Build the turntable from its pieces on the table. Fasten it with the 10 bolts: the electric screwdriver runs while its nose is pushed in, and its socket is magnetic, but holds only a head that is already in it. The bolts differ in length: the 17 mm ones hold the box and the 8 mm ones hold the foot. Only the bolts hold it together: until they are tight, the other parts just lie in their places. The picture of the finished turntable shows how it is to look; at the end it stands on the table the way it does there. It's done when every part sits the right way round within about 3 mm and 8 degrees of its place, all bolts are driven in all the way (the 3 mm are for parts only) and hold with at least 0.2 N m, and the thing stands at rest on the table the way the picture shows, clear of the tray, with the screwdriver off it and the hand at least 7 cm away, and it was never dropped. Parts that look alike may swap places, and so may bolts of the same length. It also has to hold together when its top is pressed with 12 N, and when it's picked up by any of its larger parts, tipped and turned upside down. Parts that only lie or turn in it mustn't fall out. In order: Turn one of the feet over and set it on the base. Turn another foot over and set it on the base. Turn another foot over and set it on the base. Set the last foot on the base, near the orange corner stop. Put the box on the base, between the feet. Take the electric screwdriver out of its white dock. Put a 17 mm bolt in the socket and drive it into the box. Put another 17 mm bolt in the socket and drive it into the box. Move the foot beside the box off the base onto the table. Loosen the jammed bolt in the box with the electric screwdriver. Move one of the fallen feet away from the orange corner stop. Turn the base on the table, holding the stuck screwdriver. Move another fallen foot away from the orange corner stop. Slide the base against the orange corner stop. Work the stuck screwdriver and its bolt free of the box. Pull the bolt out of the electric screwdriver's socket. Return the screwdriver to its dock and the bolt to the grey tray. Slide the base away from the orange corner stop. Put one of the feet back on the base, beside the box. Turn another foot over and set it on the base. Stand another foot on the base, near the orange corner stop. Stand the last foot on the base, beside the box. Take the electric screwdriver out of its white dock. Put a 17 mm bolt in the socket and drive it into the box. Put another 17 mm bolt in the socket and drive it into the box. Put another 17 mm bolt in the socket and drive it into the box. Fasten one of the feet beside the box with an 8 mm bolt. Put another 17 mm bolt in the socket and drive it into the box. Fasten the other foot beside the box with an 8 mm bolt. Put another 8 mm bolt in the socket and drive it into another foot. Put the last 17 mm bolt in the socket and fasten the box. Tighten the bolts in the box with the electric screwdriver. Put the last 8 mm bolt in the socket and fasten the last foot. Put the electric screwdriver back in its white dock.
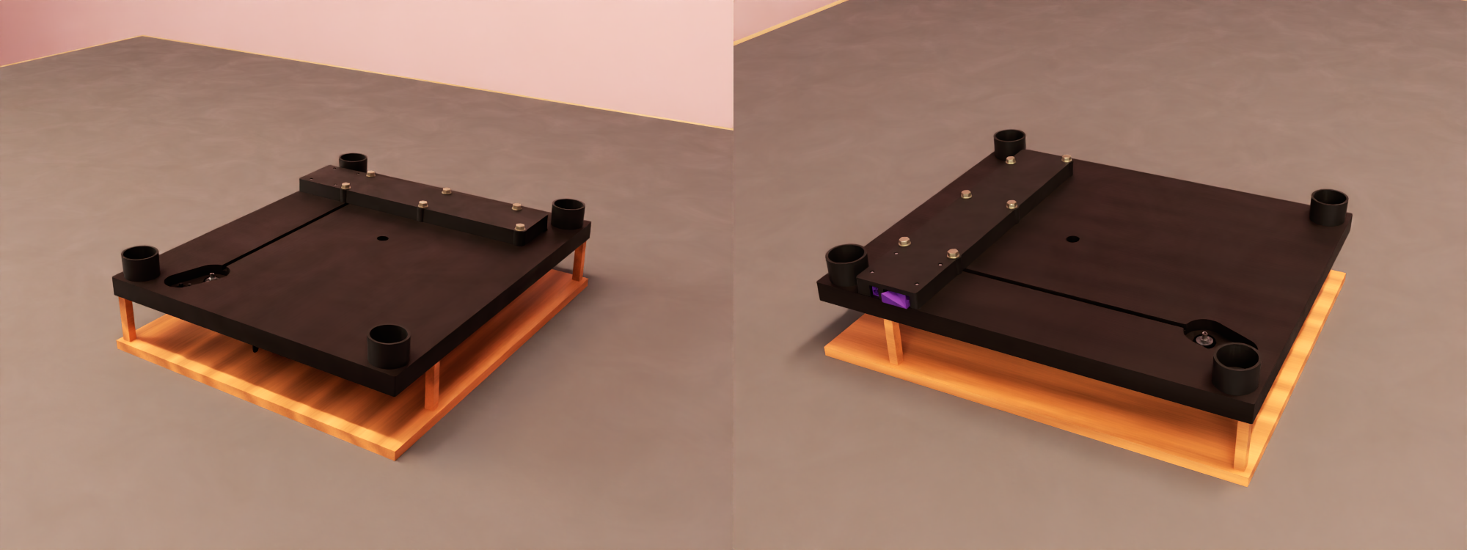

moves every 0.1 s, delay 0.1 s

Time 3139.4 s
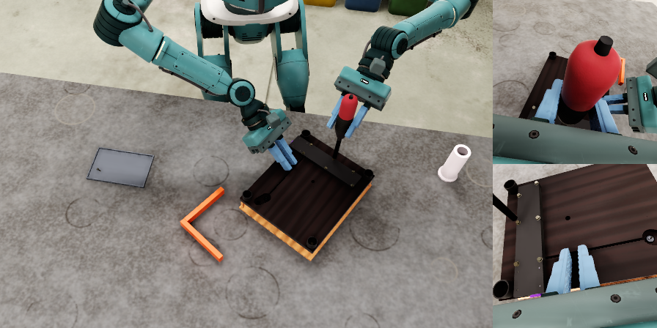C557 R529753412555568451435498424011e434681455 L551717408450551430419500558034e631702500

L499504501
L500503500
L500502499
L501502499
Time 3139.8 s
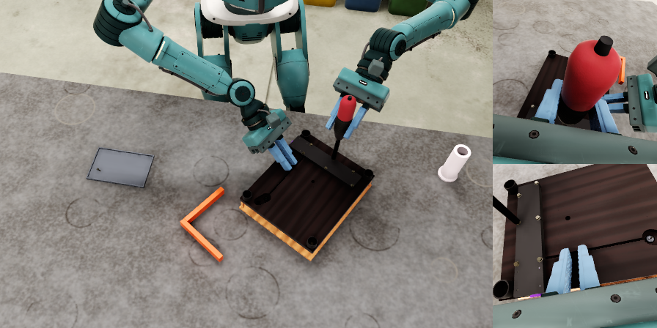C557 R529753412555568451435498424011e434681455 L550719408450551430419500558034e631702500

hold
hold
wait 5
L500503500
L500505500
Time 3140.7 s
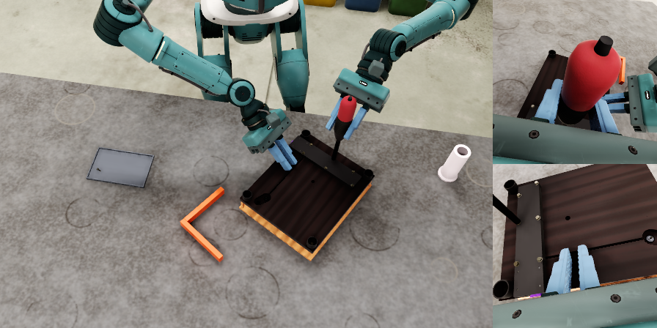C557 R529753412555568451435498424011e434681455 L551719408450551430419500558034e631702500

L500508500
L500509500
L500508499
L501507499
